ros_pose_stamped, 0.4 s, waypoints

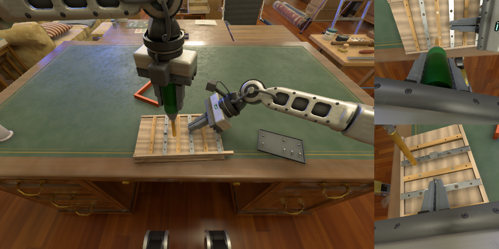R 440 -18 65, -3 76 -65, 100 5 0, 2. L 401 39 208, 0 0 -100, -31 -95 0, 38. Base. Head 0 50. Camera 117 -1 461, 64 0 -77, 0 -100 0
right_pose: {position: {x: 0.4400, y: -0.0178, z: 0.0653}, orientation: {x: -0.626, y: -0.656, z: -0.292, w: 0.304}}
right_gripper: {position: 0.0016}
left_pose: {position: {x: 0.4010, y: 0.0390, z: 0.2077}, orientation: {x: -0.988, y: 0.155, z: 0.002, w: 0.001}}
left_gripper: {position: 0.0375}
base: {forward: 0.0000, left: 0.0000, turn_left: 0.000}
head: {pan: -0.002, tilt: 0.872}

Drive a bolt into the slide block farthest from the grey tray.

right_pose: {position: {x: 0.4403, y: 0.0002, z: 0.0992}, orientation: {x: -0.602, y: -0.647, z: -0.319, w: 0.343}}
right_gripper: {position: 0.0001}
left_pose: {position: {x: 0.4149, y: 0.0981, z: 0.2581}, orientation: {x: -0.988, y: 0.155, z: 0.001, w: -0.001}}
left_gripper: {position: 0.0000}
base: {forward: -0.0003, left: 0.0000, turn_left: 0.000}
head: {pan: -0.001, tilt: 0.872}
